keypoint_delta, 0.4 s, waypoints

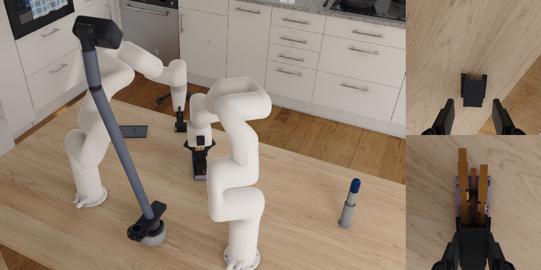R -15 1163 1435, 0 100 -1, 100 0 9, 37. L -112 1155 1716, 0 100 0, -5 0 100, 54. Camera 1240, 0 60 80, 100 0 0

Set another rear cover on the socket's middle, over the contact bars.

R500504500537500503464500496
